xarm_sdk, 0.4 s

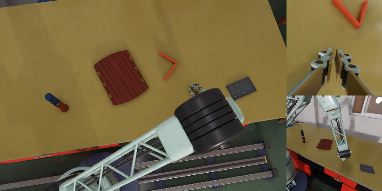R 481 -630 52, 68 8 -73, 70 -35 62, 6. Base. Camera 107 -308 1235, 30 -3 -95, -13 -99 -1
arm.set_servo_cartesian([480.6, -630.0, 51.6, 139.7, -17.5, 77.6])
arm.set_gripper_position(29)
base.move(0.0, 0.0, 0.0)

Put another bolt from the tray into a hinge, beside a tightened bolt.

arm.set_servo_cartesian([481.1, -582.0, 53.0, 143.3, -9.6, 92.5])
arm.set_gripper_position(1)
base.move(0.0, 0.1, 0.0)
